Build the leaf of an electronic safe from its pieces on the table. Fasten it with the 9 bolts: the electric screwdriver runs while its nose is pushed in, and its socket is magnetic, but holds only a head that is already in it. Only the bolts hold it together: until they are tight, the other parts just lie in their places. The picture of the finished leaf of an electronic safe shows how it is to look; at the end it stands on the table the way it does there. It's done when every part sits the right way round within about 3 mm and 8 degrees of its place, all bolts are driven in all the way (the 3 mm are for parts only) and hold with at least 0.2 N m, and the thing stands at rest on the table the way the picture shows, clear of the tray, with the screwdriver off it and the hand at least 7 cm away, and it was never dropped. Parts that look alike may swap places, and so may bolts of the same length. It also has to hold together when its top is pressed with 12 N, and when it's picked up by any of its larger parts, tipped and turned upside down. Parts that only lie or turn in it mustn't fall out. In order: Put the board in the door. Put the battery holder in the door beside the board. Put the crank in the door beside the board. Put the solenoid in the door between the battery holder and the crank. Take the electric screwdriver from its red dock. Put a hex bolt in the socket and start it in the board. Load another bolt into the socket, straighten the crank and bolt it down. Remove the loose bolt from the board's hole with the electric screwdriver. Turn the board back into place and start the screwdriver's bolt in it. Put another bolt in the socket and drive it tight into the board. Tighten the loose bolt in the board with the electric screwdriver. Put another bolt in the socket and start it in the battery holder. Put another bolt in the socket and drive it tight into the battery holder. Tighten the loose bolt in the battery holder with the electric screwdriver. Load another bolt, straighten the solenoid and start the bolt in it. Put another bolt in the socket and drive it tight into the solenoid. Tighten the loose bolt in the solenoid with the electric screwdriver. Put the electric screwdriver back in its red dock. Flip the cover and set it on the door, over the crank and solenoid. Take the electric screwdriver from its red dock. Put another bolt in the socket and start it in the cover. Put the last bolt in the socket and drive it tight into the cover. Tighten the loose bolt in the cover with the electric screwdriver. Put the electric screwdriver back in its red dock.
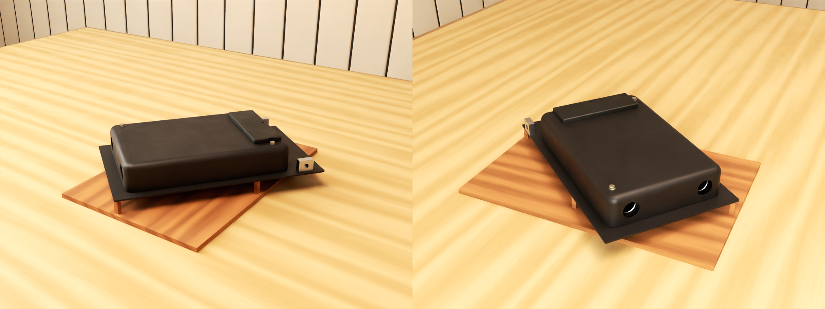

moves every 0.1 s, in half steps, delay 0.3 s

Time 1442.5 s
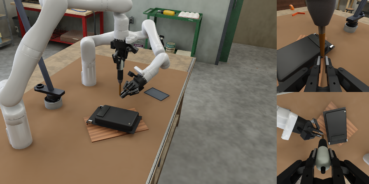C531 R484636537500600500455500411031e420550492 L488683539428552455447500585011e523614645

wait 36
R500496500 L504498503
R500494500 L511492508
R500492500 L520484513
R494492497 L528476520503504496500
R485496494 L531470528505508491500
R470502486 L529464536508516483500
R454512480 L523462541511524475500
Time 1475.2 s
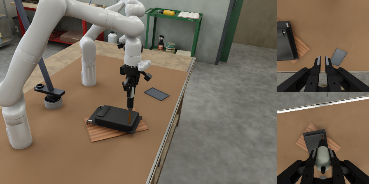C531 R500649489500600499456499410031e426549473 L500651574501600500532500595011e482556649

hold
hold
hold
hold
hold
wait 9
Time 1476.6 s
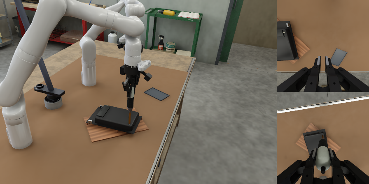C531 R500649489500600499456499410031e426549473 L500651574501600500532500595011e482556649

R500500500
R500504500
R500510500
R500514500
R500516500
hold
R500512500
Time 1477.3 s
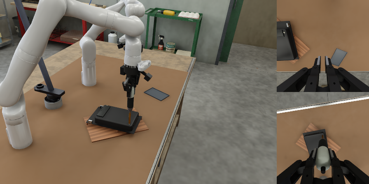C531 R500649489500600499456499410031e426550473 L500651574501600500532500595011e481556649

hold
hold
R500510500
R500512500
hold
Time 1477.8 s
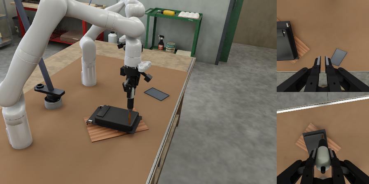C531 R501650489500600499456499410031e427550473 L500651574501600500532500595011e482556649

hold
hold
R500512500
hold
hold
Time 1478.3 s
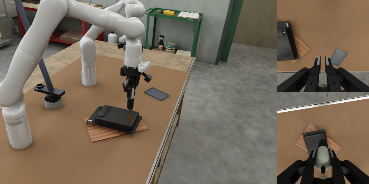C531 R501650489499600499456499410031e427550473 L500651574501600500532500595011e482556649

R498512500
hold
R500512500
R500512500
hold
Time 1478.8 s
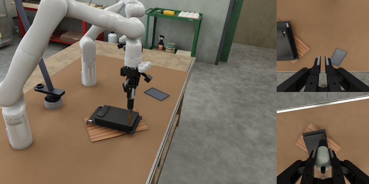C531 R501650489500600499456499410031e427550473 L500651574501600500532500595011e482556649

R498512500
hold
hold
hold
hold
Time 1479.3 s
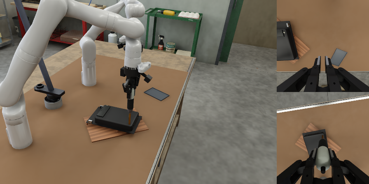C531 R501651489500600499456499410031e427550473 L500651574501600500532500595011e482556649

hold
hold
hold
R500508500
R500504500
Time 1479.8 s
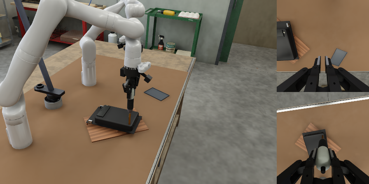C531 R500651489500600499457499410031e427550473 L500651574501600500532500595011e481556649

R500500500
R500498500
R500498500
hold
hold
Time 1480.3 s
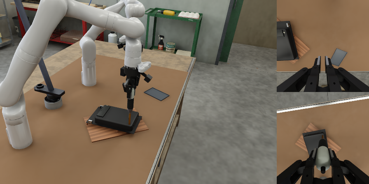C531 R501650489500600499456499410031e427550473 L500651574501600500532500595011e482556649

hold
hold
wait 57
R500500500 L500500500500500500540
R500496500 L500500500500500500540
R500494500 L500500500500500500540
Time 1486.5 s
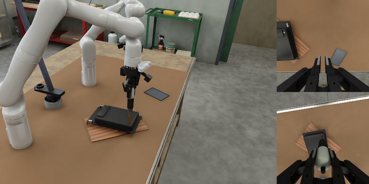C531 R501650489500600499456499410031e427550473 L500651574501600500532500595011e482556649

R499484494 L500500500500500500524
R496472487
R490462468
R484464452
R477466426
